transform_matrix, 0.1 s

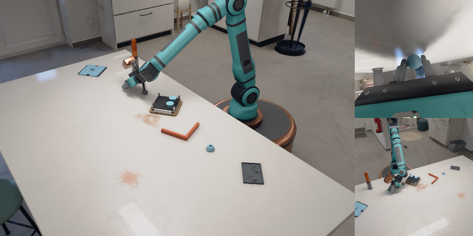R 778 -30 782, 46 -63 -62, 81 59 0, 37. Base. Camera 948 1628 1691, -22 -79 -57, -96 27 0
matrix: -0.369 0.807 0.461 0.778 0.501 0.590 -0.633 -0.030 -0.783 -0.002 -0.622 0.782; gripper: 0.037
base: 0.000 0.000 0.000

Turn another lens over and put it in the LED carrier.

matrix: -0.368 0.807 0.461 0.778 0.501 0.590 -0.633 -0.029 -0.783 -0.002 -0.622 0.795; gripper: 0.031
